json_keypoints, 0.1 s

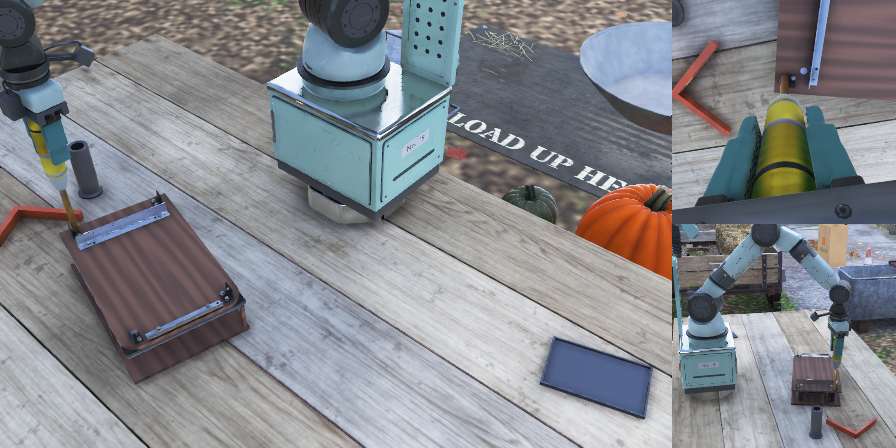R 460 -228 241, 0 0 -100, -1 100 0, 36. Camera 835 708 871, -56 -51 -66, -67 75 -1
{"arm": {"points": [459.6, -228.6, 361.3, 459.7, -256.3, 241.3, 459.3, -200.4, 241.4]}}

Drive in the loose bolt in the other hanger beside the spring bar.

{"arm": {"points": [459.4, -228.4, 357.9, 459.6, -238.9, 237.9, 459.4, -217.5, 237.9]}}
